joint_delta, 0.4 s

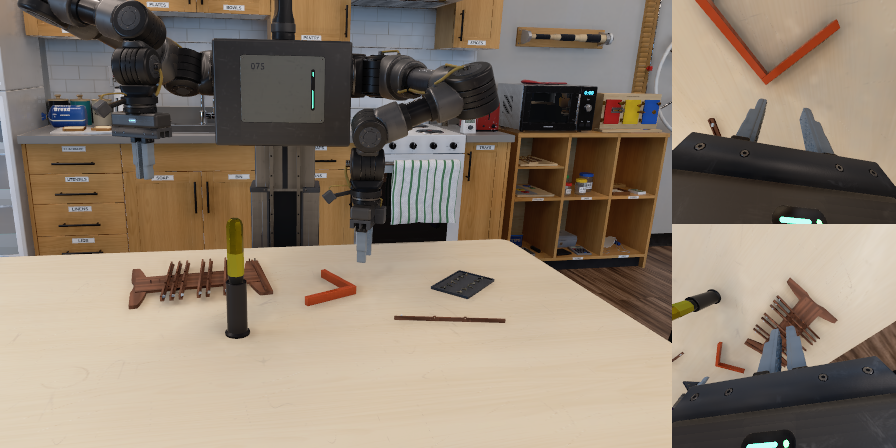R joints 121 38 -118 118 -72 17 12, 474 -271 287, 1 1 -100, -43 -90 -1, 8. L joints 89 27 -114 123 -69 -14 -106, 400 192 89, 0 0 -100, -95 32 0, 46. Torso joints 754. Base. Camera 1627 39 503, -96 7 -27, 6 100 2

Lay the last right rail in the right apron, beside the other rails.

R500500500500500500499501 L498550504357524554369500
